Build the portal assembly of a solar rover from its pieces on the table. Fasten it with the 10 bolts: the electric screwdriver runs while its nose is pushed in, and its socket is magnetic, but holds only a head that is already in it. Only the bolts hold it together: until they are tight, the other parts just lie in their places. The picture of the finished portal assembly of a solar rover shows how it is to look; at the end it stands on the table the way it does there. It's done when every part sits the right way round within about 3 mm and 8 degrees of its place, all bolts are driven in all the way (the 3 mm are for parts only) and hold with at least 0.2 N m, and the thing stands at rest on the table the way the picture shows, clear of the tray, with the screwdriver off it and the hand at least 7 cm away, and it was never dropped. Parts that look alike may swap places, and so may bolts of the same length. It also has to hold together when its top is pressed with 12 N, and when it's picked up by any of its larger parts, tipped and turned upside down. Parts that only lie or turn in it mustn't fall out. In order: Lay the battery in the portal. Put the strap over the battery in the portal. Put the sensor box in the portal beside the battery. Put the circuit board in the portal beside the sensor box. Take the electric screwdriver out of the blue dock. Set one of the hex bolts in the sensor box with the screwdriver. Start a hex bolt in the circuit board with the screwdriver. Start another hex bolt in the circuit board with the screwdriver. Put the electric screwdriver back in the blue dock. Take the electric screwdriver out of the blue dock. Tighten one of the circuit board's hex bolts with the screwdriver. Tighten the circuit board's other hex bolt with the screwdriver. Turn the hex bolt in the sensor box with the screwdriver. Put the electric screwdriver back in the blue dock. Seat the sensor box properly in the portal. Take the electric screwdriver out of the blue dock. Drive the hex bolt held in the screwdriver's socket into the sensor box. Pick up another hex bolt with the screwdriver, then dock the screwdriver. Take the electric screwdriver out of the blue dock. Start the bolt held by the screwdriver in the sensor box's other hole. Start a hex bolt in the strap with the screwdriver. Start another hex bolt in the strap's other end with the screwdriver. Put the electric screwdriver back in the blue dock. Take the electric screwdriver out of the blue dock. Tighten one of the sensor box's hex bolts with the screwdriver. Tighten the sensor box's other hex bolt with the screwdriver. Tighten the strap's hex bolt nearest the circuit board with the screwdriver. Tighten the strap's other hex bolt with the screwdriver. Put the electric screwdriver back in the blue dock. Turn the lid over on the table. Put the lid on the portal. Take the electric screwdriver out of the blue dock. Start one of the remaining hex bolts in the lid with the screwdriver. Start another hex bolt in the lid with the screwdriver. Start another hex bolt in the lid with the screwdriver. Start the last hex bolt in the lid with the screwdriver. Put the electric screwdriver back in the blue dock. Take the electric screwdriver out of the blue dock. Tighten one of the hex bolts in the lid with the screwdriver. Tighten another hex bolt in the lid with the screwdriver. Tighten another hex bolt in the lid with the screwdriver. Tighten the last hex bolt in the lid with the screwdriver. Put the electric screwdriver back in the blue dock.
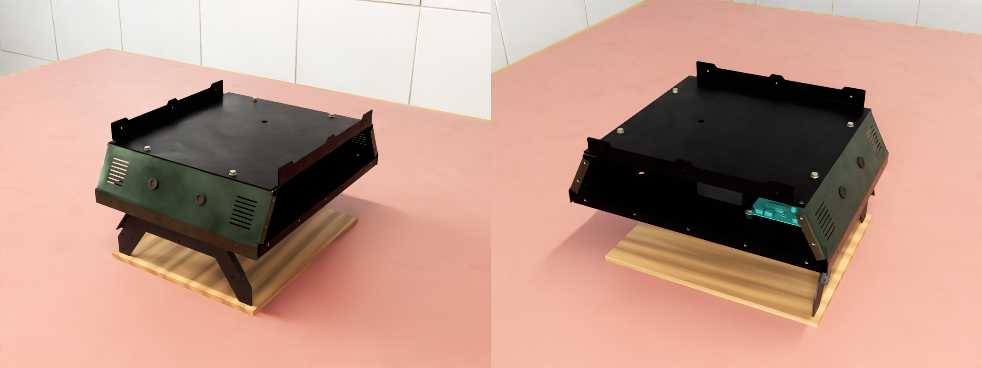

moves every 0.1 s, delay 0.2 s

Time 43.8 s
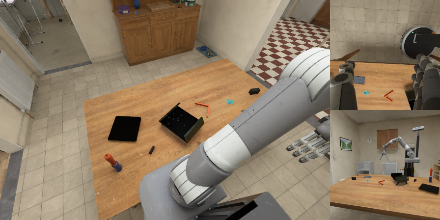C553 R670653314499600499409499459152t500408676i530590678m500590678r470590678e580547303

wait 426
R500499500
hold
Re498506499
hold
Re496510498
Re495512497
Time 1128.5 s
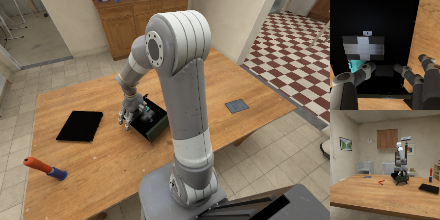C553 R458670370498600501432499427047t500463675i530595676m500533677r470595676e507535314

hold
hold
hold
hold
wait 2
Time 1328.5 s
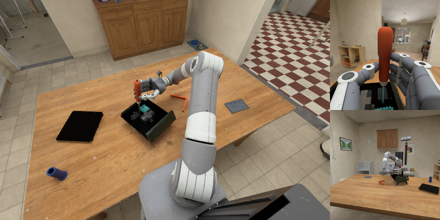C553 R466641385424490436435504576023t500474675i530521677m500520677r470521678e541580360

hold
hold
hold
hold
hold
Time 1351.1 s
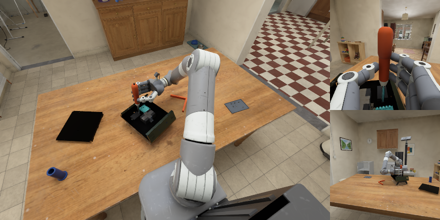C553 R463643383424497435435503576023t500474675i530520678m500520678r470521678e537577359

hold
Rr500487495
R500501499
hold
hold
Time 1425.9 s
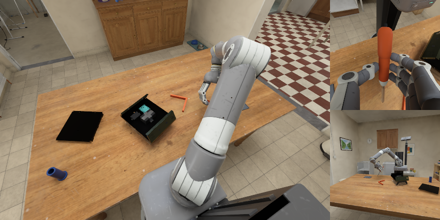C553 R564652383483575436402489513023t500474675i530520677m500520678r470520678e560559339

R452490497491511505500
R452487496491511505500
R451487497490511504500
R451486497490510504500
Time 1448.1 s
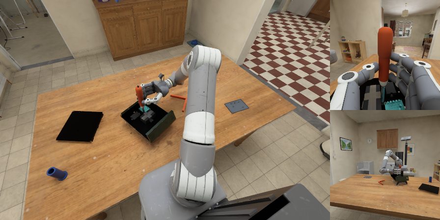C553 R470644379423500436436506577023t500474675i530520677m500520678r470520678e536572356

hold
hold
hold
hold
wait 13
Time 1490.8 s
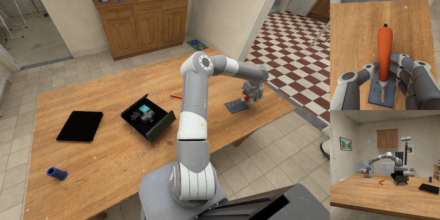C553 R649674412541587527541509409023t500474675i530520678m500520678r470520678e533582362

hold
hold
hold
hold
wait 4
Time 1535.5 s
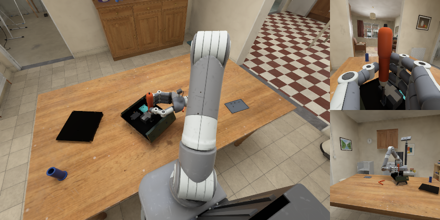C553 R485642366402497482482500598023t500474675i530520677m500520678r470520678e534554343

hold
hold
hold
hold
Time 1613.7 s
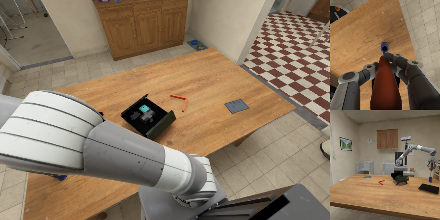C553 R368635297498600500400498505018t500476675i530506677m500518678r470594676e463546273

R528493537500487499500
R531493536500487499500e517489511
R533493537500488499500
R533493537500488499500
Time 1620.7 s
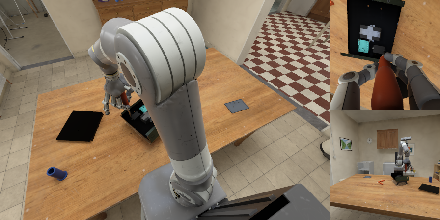C553 R448638367502600501443502418018t500476675i530506678m500518678r470594676e500529293

R498508500495500498500
R499508501496501499500
R501506501498500499500
R502503500
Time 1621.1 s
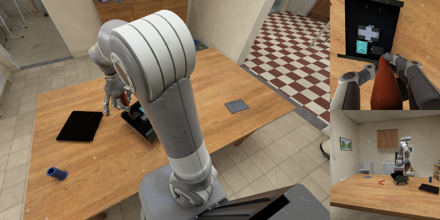C553 R447641367504600497443500418018t500476675i530506678m500518677r470594676e498531295

R501502500500500500500
R500502500
R500503500
R499504501m500472486
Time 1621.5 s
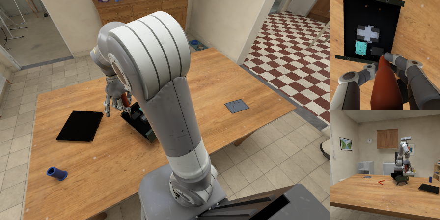C553 R448643367504600496443499418018t500476675i530506678m500518677r470594676e496531297

R499504501
R500504501
R501504500
hold
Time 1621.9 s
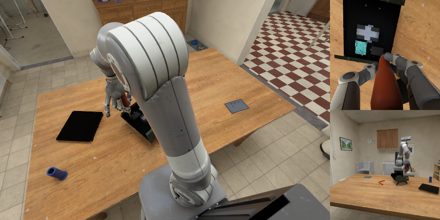C553 R447644368504600496443499418018t500476674i530506677m500518677r470594676e495532297

R500504500
hold
R501504499
hold
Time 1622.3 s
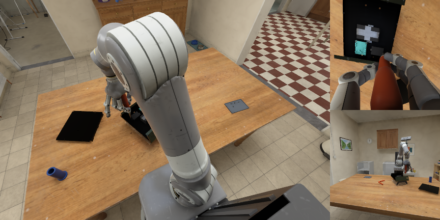C553 R447644368504600496443499418018t500476674i530506677m500518677r470594676e495532297

R500503499
R500504500
R500504500
R500504499
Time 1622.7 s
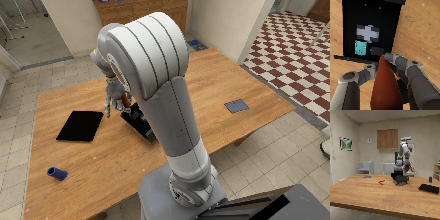C553 R447644368504600496443499418018t500476674i530506677m500518677r470594676e495532297

R500504499
hold
hold
hold
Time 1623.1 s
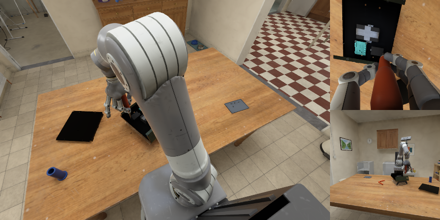C553 R447645368504600496443499418018t500476674i530506677m500518677r470594676e495532297

hold
hold
hold
hold
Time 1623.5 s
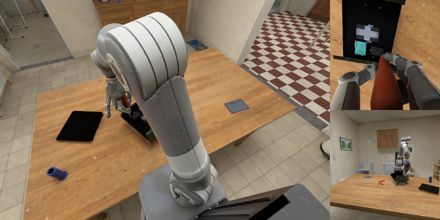C553 R447645368504600496443499418018t500476674i530506677m500518677r470594676e495532297

hold
hold
hold
hold
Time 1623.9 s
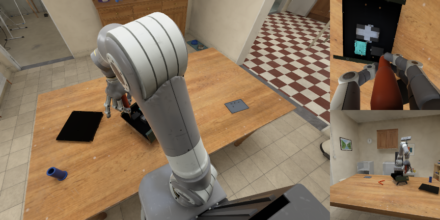C553 R447645368504600496444499417018t500476674i530506677m500518677r470594676e495532297

hold
hold
hold
R500502500
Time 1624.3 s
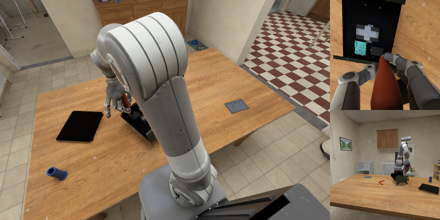C553 R447645368504600496443499418018t500476674i530506677m500518677r470594676e495532297

R500498500
R500494499
R500492498
R499484498
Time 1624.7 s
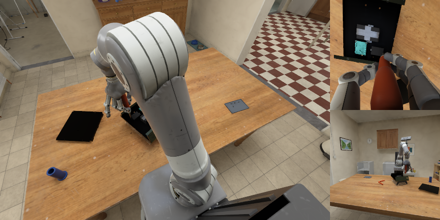C553 R447644367504600496443499418018t500476674i530506677m500518677r470594676e495532297

R499477499
R504478505499500501500
R511484513498500501500
R519491522497500501500
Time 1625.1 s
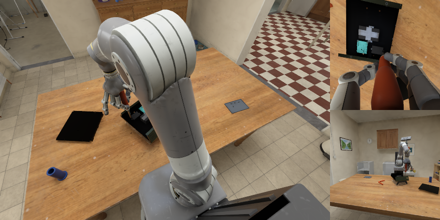C553 R447637367504600496443499418018t500476674i530506677m500518677r470594676e498531295

R523497527497500502500
R522502525497500503500
R518505519498501502500e495505512
R511508512499500501500
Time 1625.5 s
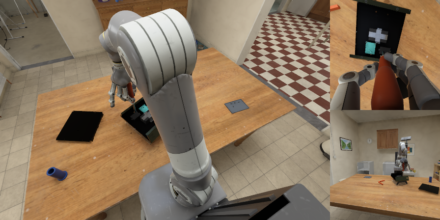C553 R456634377501600492444494418018t500476674i530506677m500518677r470594676e499531299

R503510505
R501508501
hold
hold
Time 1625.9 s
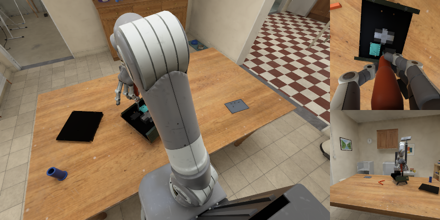C553 R459638381499599490444491418018t500476674i530506677m500518677r470594676e497533303

hold
hold
hold
hold
hold
hold
Rt500522491
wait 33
R500502500
R499507500
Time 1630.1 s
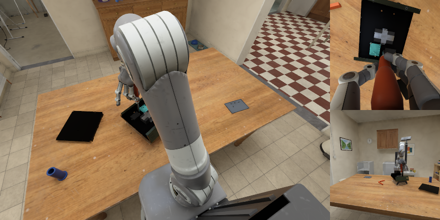C553 R459638381499600490444492418018t500476674i530506677m500518677r470594676e497533303

R499510499
R498508498
R499504498
R500502499
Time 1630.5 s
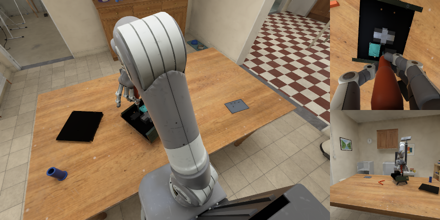C553 R459642381499600490444491418018t500476674i530506677m500518677r470594676e496534304

R500502499
R500503499
R500504500
R500504500
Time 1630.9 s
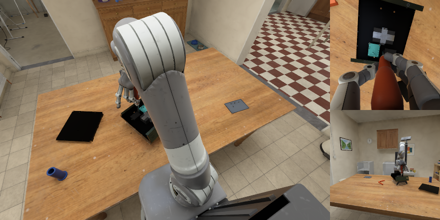C553 R459643381499600490444492418018t500476674i530506677m500518677r470594676e496534305

R500504499
hold
hold
hold
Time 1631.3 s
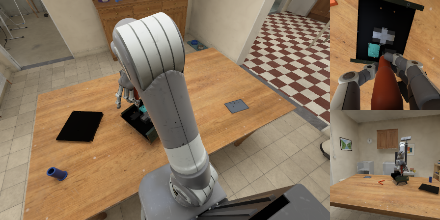C553 R459644381499600490444492418018t500476674i530506677m500518677r470594676e495534305

R501503499
hold
R500503499
R500504500
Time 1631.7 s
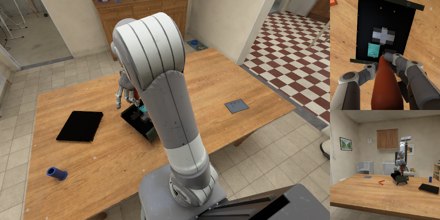C553 R459644381499600491444492418018t500476674i530506677m500518677r470594676e495534305

hold
hold
hold
hold
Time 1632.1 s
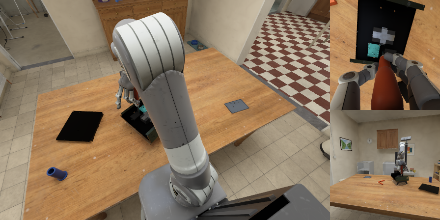C553 R459644381499600491444492418018t500476674i530506677m500518677r470594676e495534305

R500504500
hold
hold
hold
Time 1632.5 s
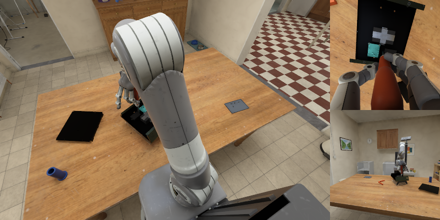C553 R458645381499600490444492418018t500476674i530506677m500518677r470594676e495534305

hold
hold
hold
R501502500500501500500
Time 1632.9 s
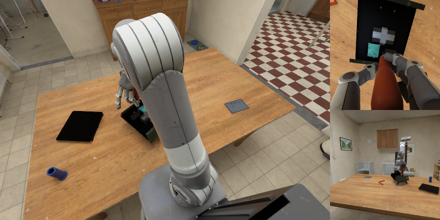C553 R458645381499600490444492418018t500476674i530505677m500518677r470594676e495534305

hold
hold
hold
hold
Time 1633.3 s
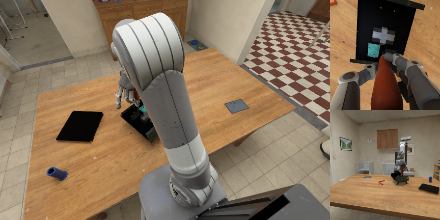C553 R459644381499600490443492418018t500476674i530506677m500518677r470594676e495534305

hold
hold
hold
hold
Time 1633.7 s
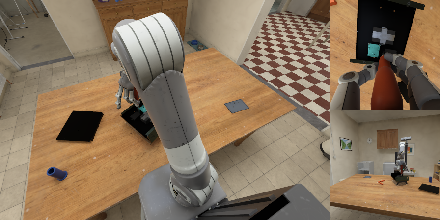C553 R459644381499600490443492418018t500476674i530506677m500518677r470594676e495534305

hold
hold
hold
hold
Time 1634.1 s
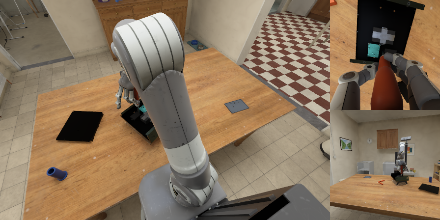C553 R459644381499600490443492418018t500476674i530506677m500518677r470594676e495534305

hold
hold
hold
hold
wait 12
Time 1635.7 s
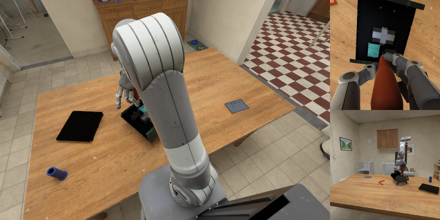C553 R459644381499600490443492418018t500476674i530506677m500518677r470594676e495534305

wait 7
R501499500
R502495499
R502491500
R501485501i500490495
R501479501
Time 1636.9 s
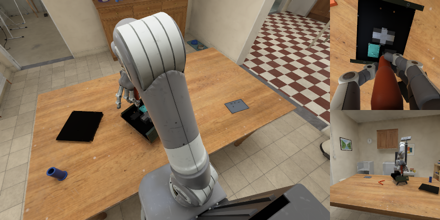C553 R459643380499600490443492418018t500476675i530506677m500518677r470594676e496534304

R502478500
R508481497500500498500
R513487493500500497500
R513493492500500497500
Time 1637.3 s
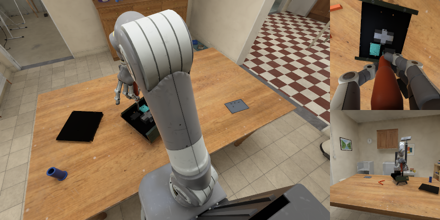C553 R460635381500600491443492418018t500476674i530506677m500518677r470594676e498532302

R511498493500500497500
R506499497
hold
hold
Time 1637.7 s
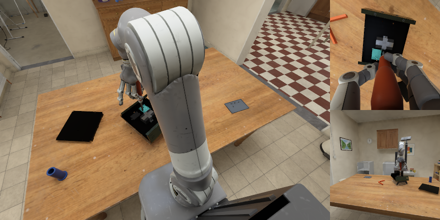C553 R465633378503600491443495418018t500476674i530506677m500518677r470594676e501530299

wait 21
Ri500489495
hold
hold
hold
hold
hold
hold
hold
hold
hold
hold
hold
hold
hold
hold
hold
R500500499
R500507499
R500514499500500499500
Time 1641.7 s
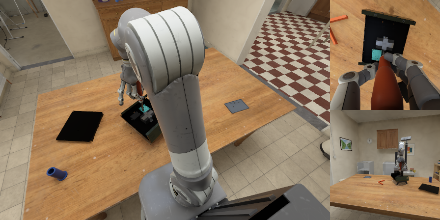C553 R465633378504600491443495418018t500476675i530506677m500518677r470594676e502530299

R500516500
R499515500
R501512499
R502508498
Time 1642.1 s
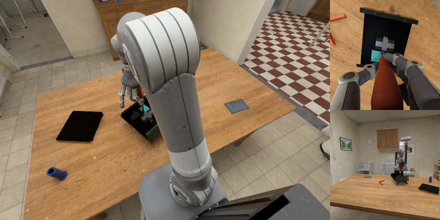C553 R465638377505599491443495418018t500476675i530506677m500518677r470594676e500531300

R502504499
R501503499
R501503500
R500504499
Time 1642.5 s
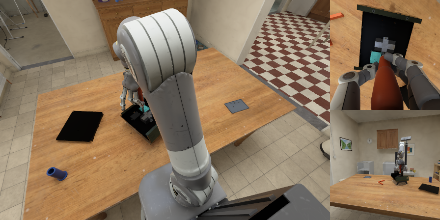C553 R466643377505599491443495418018t500476674i530506677m500518677r470594676e499532301

R500504499
R501504500
R501504500
hold
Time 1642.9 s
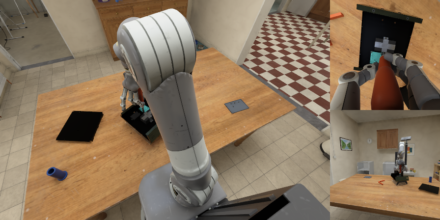C553 R466643377505599491443495418018t500476674i530506677m500518677r470594676e499532302

R501503499
hold
R501504500
hold
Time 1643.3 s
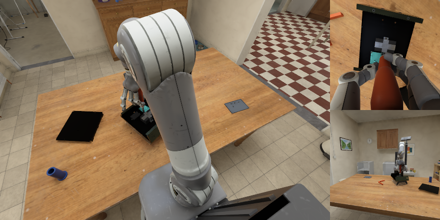C553 R466644377505599491443495418018t500476674i530506677m500518677r470594676e499532302

R500504500
hold
R500504499
hold
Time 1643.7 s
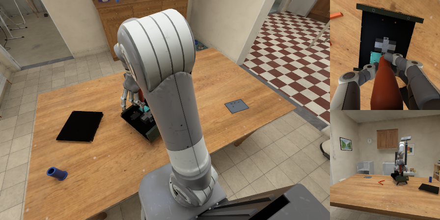C553 R466644377504599491443495418018t500476674i530505677m500518677r470594676e499532302

hold
hold
hold
hold
